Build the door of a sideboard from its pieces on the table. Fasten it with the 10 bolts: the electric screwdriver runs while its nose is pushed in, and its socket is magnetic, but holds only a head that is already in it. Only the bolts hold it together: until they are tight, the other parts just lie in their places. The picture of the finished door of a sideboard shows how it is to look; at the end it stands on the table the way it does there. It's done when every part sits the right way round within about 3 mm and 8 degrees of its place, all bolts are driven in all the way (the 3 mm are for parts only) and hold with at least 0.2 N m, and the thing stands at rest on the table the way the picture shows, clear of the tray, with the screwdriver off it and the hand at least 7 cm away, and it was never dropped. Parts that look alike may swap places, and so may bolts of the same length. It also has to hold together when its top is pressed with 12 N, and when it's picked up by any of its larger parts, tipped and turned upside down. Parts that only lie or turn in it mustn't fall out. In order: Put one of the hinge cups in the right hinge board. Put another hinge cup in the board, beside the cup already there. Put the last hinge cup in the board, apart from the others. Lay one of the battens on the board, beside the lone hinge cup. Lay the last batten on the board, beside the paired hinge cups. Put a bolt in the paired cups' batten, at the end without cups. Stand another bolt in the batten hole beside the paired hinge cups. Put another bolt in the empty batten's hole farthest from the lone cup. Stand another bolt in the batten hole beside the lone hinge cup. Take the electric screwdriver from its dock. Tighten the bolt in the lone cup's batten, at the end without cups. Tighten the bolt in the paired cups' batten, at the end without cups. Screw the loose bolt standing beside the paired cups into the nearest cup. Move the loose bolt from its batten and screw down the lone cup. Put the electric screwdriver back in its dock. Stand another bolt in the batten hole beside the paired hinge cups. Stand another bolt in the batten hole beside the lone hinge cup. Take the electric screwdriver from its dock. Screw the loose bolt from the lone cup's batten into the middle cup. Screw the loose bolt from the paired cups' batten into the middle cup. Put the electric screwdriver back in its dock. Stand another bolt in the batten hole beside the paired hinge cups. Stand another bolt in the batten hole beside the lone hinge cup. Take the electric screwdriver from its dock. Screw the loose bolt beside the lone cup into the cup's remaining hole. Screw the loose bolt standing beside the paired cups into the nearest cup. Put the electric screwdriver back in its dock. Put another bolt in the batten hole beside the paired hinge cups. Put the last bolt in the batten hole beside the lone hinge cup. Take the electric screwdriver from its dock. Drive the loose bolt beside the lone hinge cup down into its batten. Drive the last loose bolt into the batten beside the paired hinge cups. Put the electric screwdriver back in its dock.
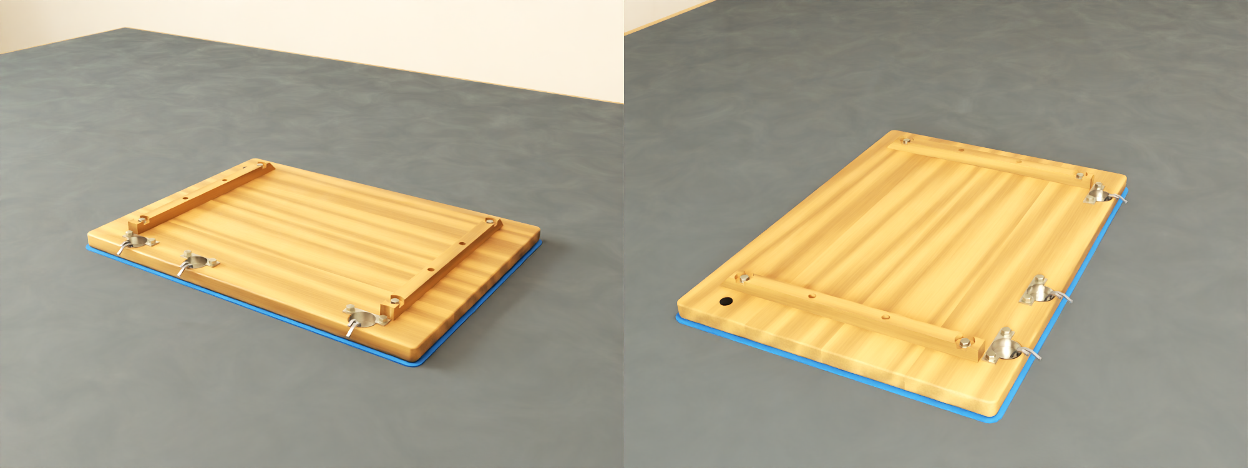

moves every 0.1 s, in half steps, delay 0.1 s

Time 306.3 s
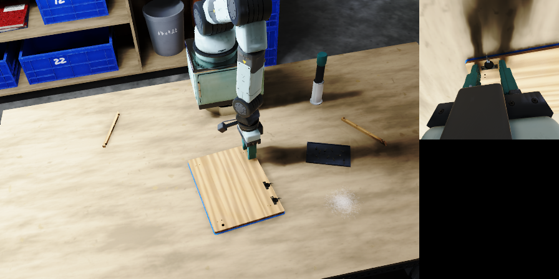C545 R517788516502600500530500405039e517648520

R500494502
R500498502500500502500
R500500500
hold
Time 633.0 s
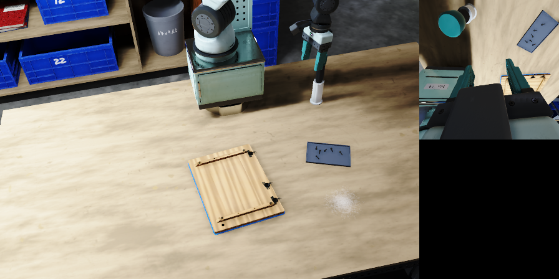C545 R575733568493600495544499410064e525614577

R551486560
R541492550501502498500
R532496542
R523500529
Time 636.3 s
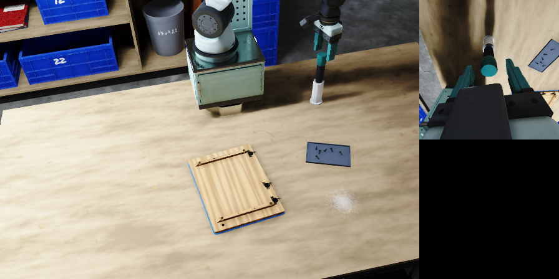C545 R587740586500600500542500409064e534618579

R491556498
R496548499
R498540500
R500530500
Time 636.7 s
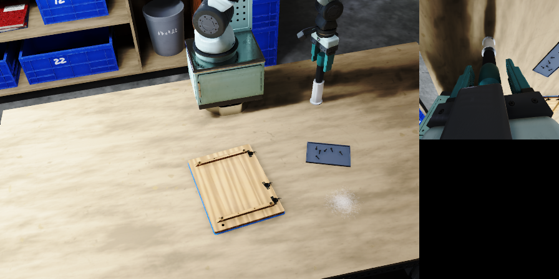C545 R586751585500600500542500409064e542623578

R500518502
R500510500
hold
hold
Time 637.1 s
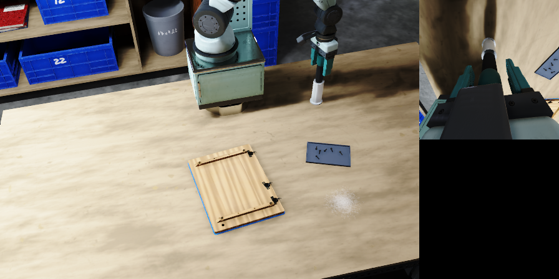C545 R586755585500600500542500409064e545625579

R500498500500500500460
R500500500500500500460
R500500500500500500460
R500500500500500500460
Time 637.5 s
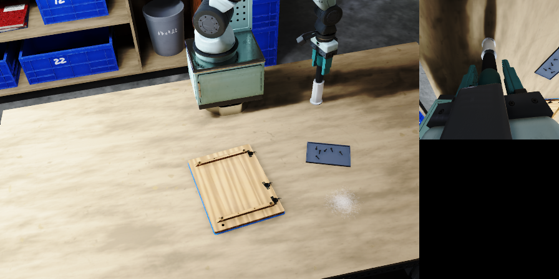C545 R586755585500600500542500409043e545625578

R500500500500500500464
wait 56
R500496500
R500490500
R500476500
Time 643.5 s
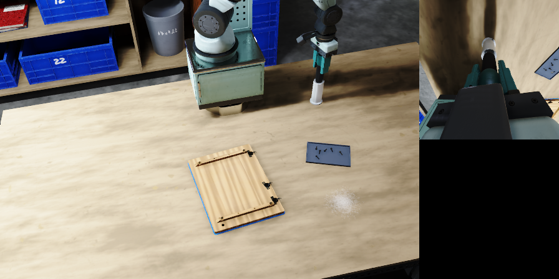C545 R586754585500600500542500409036e545625578

R500462502
R500448502
R502438501
R502432500
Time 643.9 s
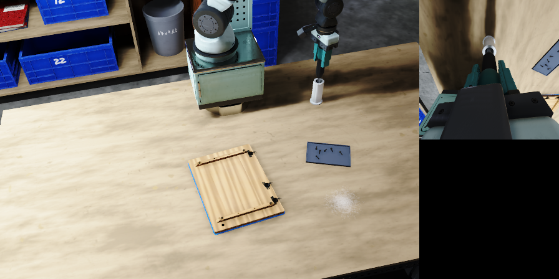C545 R586746586500600500542500409036e540621579

R500434498
R497430486500502500500
R493428469500508500500
R483438446500520500500
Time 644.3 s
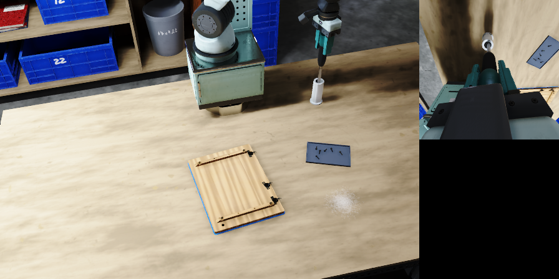C545 R586731584500600500541500409036e529615579

R476450423500536500500
R467466411500544500500
R459476405500546500500
R451486405500546500500
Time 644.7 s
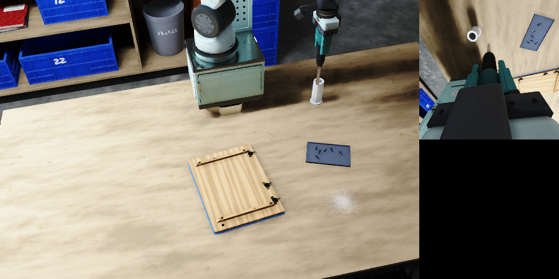C545 R580722568501600500517500401036e519611579

R446492408500546500500
R443496415500544500500
R440500418500542500500
R435504423500542500500
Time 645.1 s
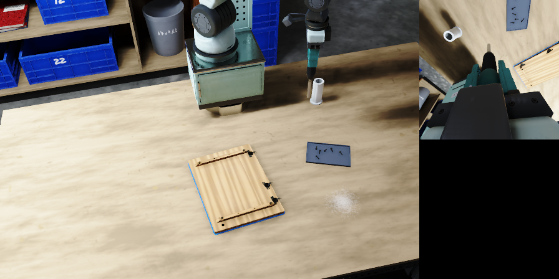C545 R568721549501600500484501401036e512610577

R428508422499544502500
R428506429499544502500
R424506431500542500500
R421508434500542500500
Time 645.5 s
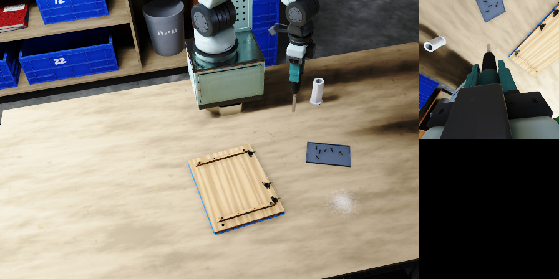C545 R553722533500600500454500411036e508609575

R419510435500542500500
R418510441500540500500
R413512444500542500500
R410516447499542502500
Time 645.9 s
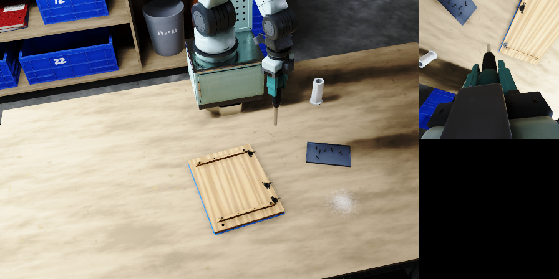C545 R536725520501600500429501430036e505610571

R411518453499542502500
R406520460500542500500
R404520469500540500500e490506476
R403522473500540500500
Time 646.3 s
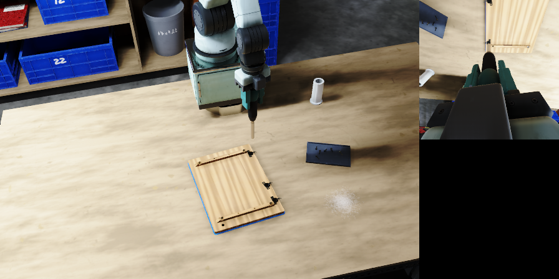C545 R516729511501600500411501454036e502611566

R406524477500542500500
R405528479500542500500
R404532484500542502500
R407534489499538502500
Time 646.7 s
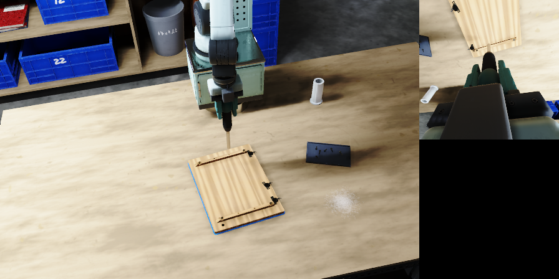C545 R496735507501600500401501483036e499613559

R413534496498536500500
R428532500500526500500
R437530502500518500500
R455528502
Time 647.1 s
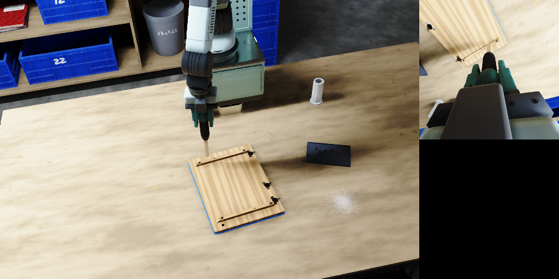C545 R479742506501600500400501506036e494616551

R470526503
R484520504
R492512502
hold
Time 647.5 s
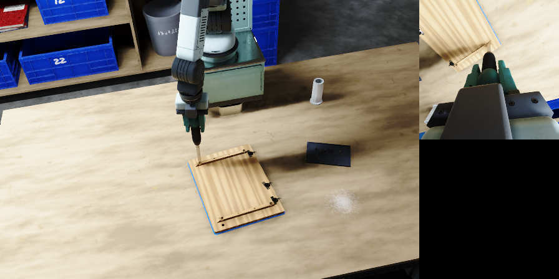C545 R473748507500600499400501508036e490619546

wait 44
R500500500
hold
R500502502
R500504502
